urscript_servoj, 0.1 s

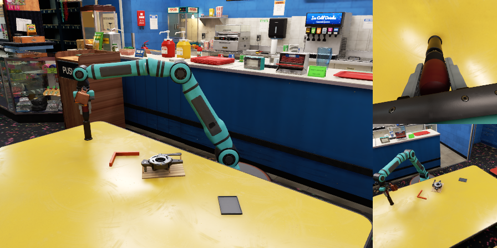R joints 62 24 71 0 84 -110, 457 -745 931, 1 -1 -100, -74 67 -1, 37. Base. Camera 1694 491 1424, -85 -41 -33, -43 90 0
servoj([1.0794, 0.4243, 1.2350, -0.0076, 1.4726, -1.9185])
rq_move(169)
set_base([0.000, 0.000, 0.0000])

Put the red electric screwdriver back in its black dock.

servoj([1.0790, 0.4268, 1.2382, -0.0102, 1.4740, -1.9175])
rq_move(93)
